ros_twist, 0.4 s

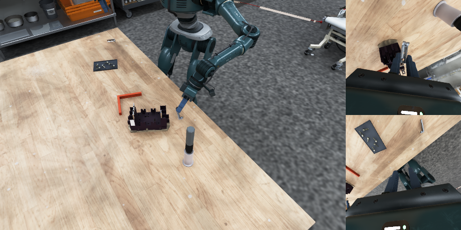R 327 -337 1048, -17 20 -97, -77 -64 0, 28. L 608 400 900, 52 -22 -83, 83 36 42, 17. Base. Camera 1196 805 1654, -53 -40 -75, -60 80 0

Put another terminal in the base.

right_twist: {linear: {x: 0.000, y: 0.000, z: 0.000}, angular: {x: 0.00, y: 0.00, z: 0.00}}
right_gripper: {position: 0.028}
left_twist: {linear: {x: 0.002, y: -0.155, z: 0.033}, angular: {x: -0.92, y: 0.28, z: 0.37}}
left_gripper: {position: 0.000}
cmd_vel: {linear: {x: 0.000, y: 0.000}, angular: {z: 0.000}}
